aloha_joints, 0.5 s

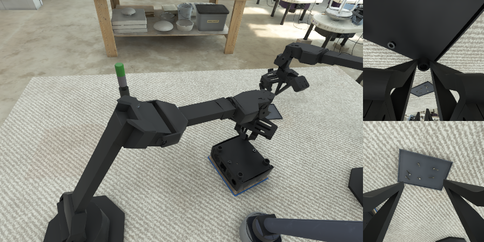R joints 31 28 74 0 78 16, 478 -222 101, 1 0 -100, 26 -97 1, 66. L joints 69 34 67 -7 65 26, 285 -44 91, 19 -19 -96, 70 71 0, 20. Camera -121 261 625, 67 -13 -73, -14 -99 5
[1.199, 0.593, 1.167, -0.121, 1.139, 0.456, 0.30, 0.539, 0.482, 1.297, -0.007, 1.361, 0.279, 1.00]

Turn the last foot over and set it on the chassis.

[1.200, 0.598, 1.179, -0.126, 1.120, 0.458, 0.24, 0.539, 0.483, 1.294, -0.007, 1.362, 0.279, 1.00]
